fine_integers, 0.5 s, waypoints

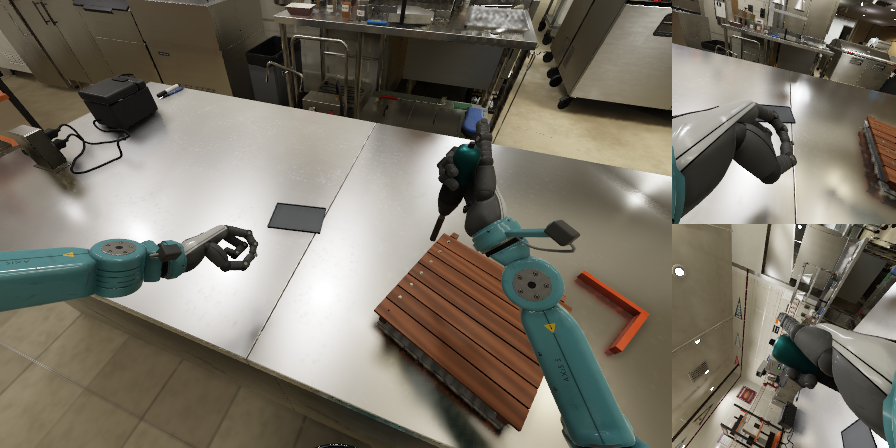R 509 -140 349, 34 85 41, 93 -37 1, 0, tips 66 96 78, 20 29 79, 5 25 65. L 484 162 116, -5 -79 -61, -100 0 7, 0, tips 20 -41 106, 22 -53 108, 7 -45 63. Base. Head 0 48. Camera 151 -1 591, 67 0 -74, 0 -100 0
50868,-13966,34909,-11010,-7595,-17074,0,6632,9610,7797,2037,2940,7889,511,2542,6469,48375,16240,11622,16811,-16336,7526,0,1954,-4125,10631,2228,-5286,10778,663,-4462,6332,0,0,0,-10,8386

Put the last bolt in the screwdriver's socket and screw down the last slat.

51609,-17906,34816,-11823,-7000,-18273,0,6457,9599,7955,2094,2901,6867,549,2910,6012,53136,25618,8608,20048,-17832,5092,0,2139,-4941,10127,2051,-4578,10312,657,-4473,6347,2,-12,-2,-13,8385
